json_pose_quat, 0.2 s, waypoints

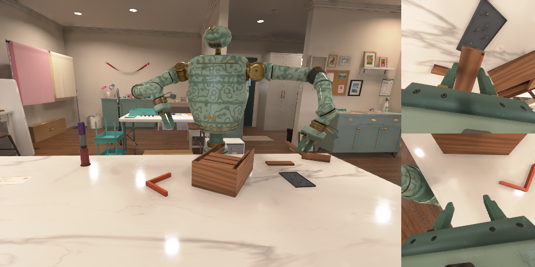R 399 -156 212, 0 42 -91, 99 11 6, 66. L 306 499 126, -1 -37 -93, 67 -69 28, 43. Base. Camera 1347 317 417, -93 -30 -23, -31 95 2
{"right": {"position": [0.399, -0.156, 0.212], "rotation": [0.140, -0.646, -0.733, -0.162], "gripper": 0.066}, "left": {"position": [0.306, 0.499, 0.126], "rotation": [0.177, 0.917, 0.349, -0.071], "gripper": 0.043}, "base": [0.000, 0.000, 0.000]}

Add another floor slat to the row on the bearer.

{"right": {"position": [0.399, -0.144, 0.220], "rotation": [0.180, -0.641, -0.717, -0.207]}, "left": {"position": [0.316, 0.445, 0.140], "rotation": [0.236, 0.886, 0.386, -0.104], "gripper": 0.033}}
